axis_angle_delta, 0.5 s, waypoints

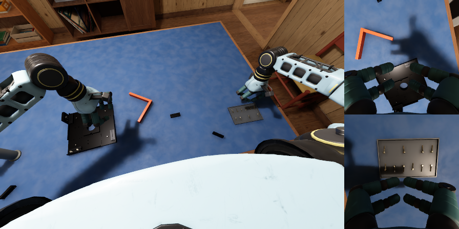R 376 -458 800, -21 2 -98, 4 100 1, 6, tips 19 -11 109, 19 11 109, -19 11 109, -19 -11 109. L 383 175 910, -7 -20 -98, -94 33 0, 26, tips 19 21 109, 19 -21 109, -19 -21 109, -19 21 109. Base. Camera 114 -15 1359, 43 -10 -90, -22 -97 0

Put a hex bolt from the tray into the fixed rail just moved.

right position: -0.1 -1.5 0.0; rotation: -0.12 0.02 0.99 3.7; gripper: 0.6; index: 0.0 0.0 0.0; middle: 0.0 0.0 0.0; ring: 0.0 0.0 0.0
left position: 0.0 0.0 0.0; gripper: 2.5; thumb: 0.0 0.0 0.0; index: 0.0 0.0 0.0; middle: 0.0 0.0 0.0; ring: 0.0 0.0 0.0
